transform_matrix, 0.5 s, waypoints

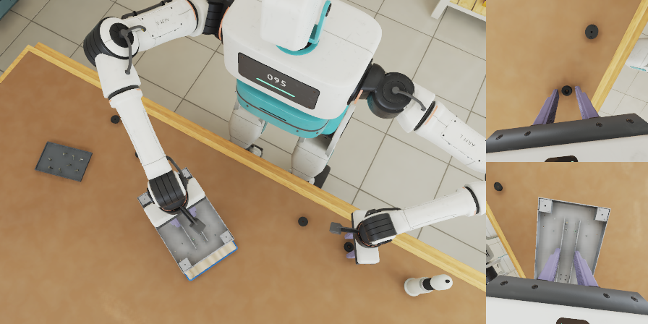R 490 -66 159, -1 0 -100, 89 -45 -1, 35. L 314 354 20, 0 0 -100, -87 -49 0, 42. Base. Camera 624 176 1220, -30 -16 -94, -49 87 0
right matrix: 0.449 0.894 -0.006 0.490 0.894 -0.449 0.000 -0.066 -0.002 -0.006 -1.000 0.159; gripper: 0.035
left matrix: 0.495 -0.869 0.003 0.314 -0.869 -0.495 -0.003 0.354 0.004 -0.001 -1.000 0.020; gripper: 0.042
base: 0.000 0.000 0.000

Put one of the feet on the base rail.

right matrix: 0.449 0.894 -0.003 0.490 0.894 -0.449 -0.001 -0.067 -0.003 -0.002 -1.000 0.159; gripper: 0.001
left matrix: 0.499 -0.867 0.001 0.314 -0.867 -0.499 0.001 0.354 -0.001 -0.001 -1.000 0.012
